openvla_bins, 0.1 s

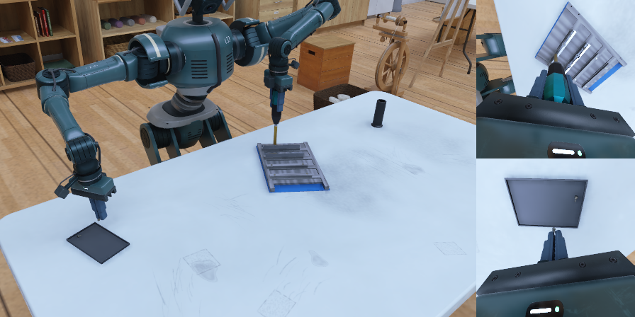R -375 153 1210, 7 84 54, -92 -15 35, 2. L 136 -186 1563, -1 87 50, 48 44 -76, 33. Base. Camera 1575, 3 -86 -50

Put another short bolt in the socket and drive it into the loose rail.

136 124 133 128 121 116 0 128 128 128 128 128 128 1 128 128 128
